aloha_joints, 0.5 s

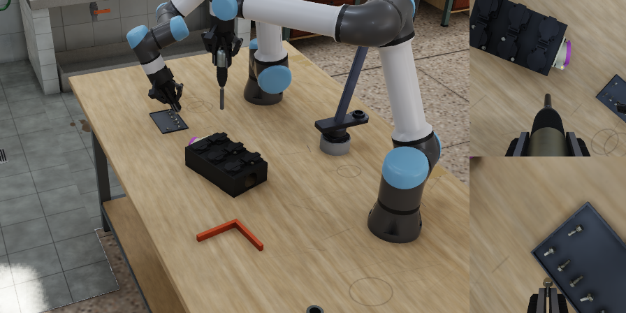R joints -15 7 123 106 84 115, 436 -356 833, -36 22 -91, 67 -62 -42, 2. L joints 52 20 70 90 91 92, 344 -165 1076, 0 2 -100, 64 -77 -1, 34. Camera 1084 1538 1946, -35 -76 -55, -91 41 2
[0.916, 0.354, 1.229, 1.571, 1.584, 1.614, 0.39, -0.265, 0.128, 2.143, 1.843, 1.463, 2.010, 0.03]

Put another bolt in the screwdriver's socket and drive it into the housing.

[0.916, 0.354, 1.227, 1.569, 1.583, 1.614, 0.28, -0.262, 0.185, 2.082, 1.669, 1.371, 1.665, 0.00]
